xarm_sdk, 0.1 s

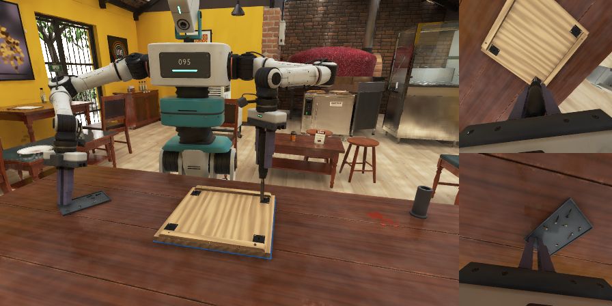R 477 -342 19, 26 -2 -97, 7 100 0, 10. L 400 319 161, 0 0 -100, -77 -64 0, 30. Base. Camera 1166 294 440, -94 -11 -31, -11 99 1
right.set_servo_cartesian([476.9, -342.5, 19.1, -179.9, 14.9, 176.0])
right.set_gripper_position(67)
left.set_servo_cartesian([399.8, 318.9, 161.0, -179.8, -0.1, -50.2])
left.set_gripper_position(199)
base.move(0.0, 0.0, 0.0)

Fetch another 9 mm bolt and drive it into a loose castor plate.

right.set_servo_cartesian([476.4, -342.5, 18.0, -179.9, 14.9, 176.0])
left.set_servo_cartesian([399.5, 317.9, 159.7, -179.8, 0.0, -50.1])
left.set_gripper_position(6)
